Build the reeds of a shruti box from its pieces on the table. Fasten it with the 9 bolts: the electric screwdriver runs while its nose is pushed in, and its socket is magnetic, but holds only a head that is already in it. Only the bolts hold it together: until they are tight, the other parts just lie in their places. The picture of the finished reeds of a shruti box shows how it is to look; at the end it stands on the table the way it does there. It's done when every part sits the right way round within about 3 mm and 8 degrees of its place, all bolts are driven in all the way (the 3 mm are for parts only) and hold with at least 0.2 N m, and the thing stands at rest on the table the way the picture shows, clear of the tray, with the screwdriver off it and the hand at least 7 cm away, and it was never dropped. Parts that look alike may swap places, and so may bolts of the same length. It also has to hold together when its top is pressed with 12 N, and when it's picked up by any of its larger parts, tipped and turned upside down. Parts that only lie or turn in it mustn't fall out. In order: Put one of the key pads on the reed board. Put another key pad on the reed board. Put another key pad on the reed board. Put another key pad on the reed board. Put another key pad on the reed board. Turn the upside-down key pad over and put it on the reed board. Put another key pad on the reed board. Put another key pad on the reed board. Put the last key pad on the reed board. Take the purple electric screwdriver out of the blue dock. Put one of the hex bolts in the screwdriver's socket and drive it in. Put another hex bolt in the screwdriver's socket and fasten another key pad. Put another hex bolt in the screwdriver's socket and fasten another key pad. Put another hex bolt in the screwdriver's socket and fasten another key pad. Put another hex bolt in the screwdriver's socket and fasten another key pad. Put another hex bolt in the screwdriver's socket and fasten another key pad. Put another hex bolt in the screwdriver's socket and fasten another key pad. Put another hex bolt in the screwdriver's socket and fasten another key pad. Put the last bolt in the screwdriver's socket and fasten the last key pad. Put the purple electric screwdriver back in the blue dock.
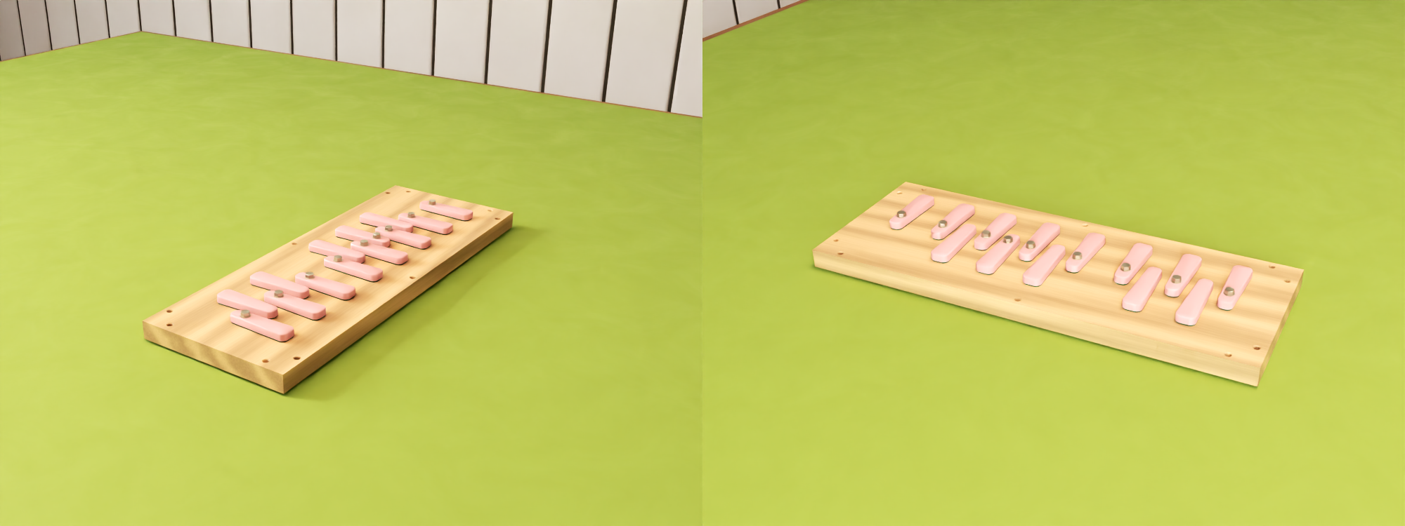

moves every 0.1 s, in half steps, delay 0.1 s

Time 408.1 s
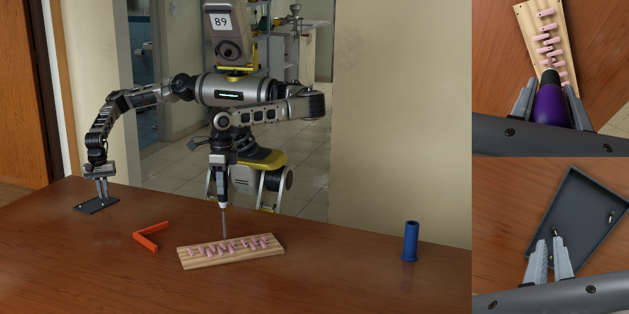C519 R370697720505600498401504490010e377624789 L486652621501600500520500598034e553595649

R487504512502504508500
hold
hold
hold
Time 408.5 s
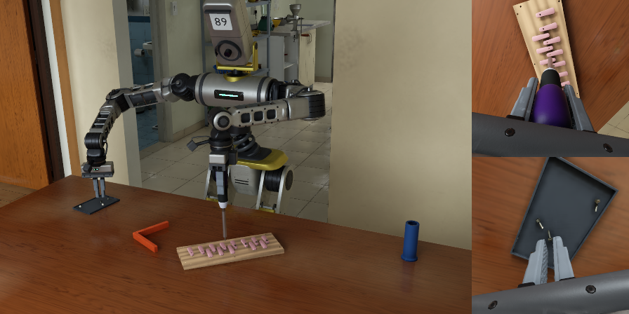C519 R367698722500600500400500493010e377622791 L486652621501600500520500598034e553595649

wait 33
R500504500
R500512500500502500500
R501518502
R501522502500502500500
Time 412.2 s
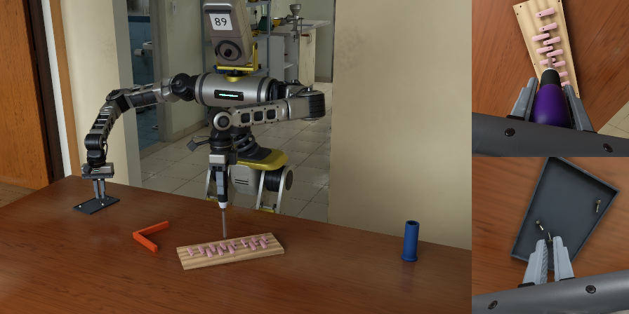C519 R367699722500600500400500493010e377623790 L486652621501600500520500598034e553595649

R501520502
R501516502
R500510500
hold
